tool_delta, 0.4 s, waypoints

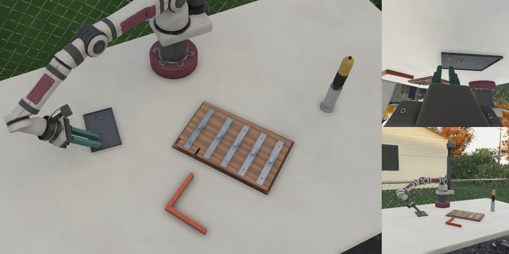R -286 1032 647, 65 73 21, -29 -1 96, 17. Camera 1071, 0 83 56, 100 0 0

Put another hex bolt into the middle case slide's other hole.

R516509502504497502500
